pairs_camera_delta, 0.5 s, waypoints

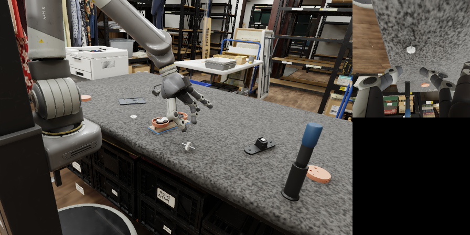R 43 15 758, 37 92 16, 57 -36 74, 43, tips 0 -34 176, 30 125 157, 0 32 178, -30 125 157. Base. Camera 427, 7 -92 -40

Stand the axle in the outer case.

position x=-2 y=+56 z=+24 rotation rx=-0.3 ry=-0.1 rz=+0.6 grip=+1 thumb thumb_x=+0 thumb_y=+0 thumb_z=+0 index index_x=+0 index_y=+0 index_z=+0 middle middle_x=+0 middle_y=+0 middle_z=+0 ring ring_x=+0 ring_y=+0 ring_z=+0
